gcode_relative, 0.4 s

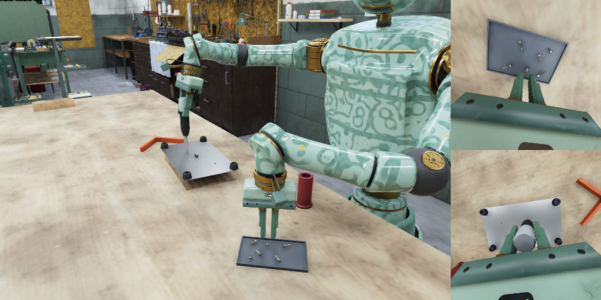R 569 -365 957, 27 0 -96, 0 -100 0, 31. L 577 138 796, 0 0 -100, 80 -60 0, 12. Base. Camera 958 655 1251, -44 -82 -37, -88 48 -2

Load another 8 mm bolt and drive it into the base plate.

T1 G91 G1 X-0.5 Y-0.9 Z-2.0 A0.0 B0.0 C0.0 S0.5
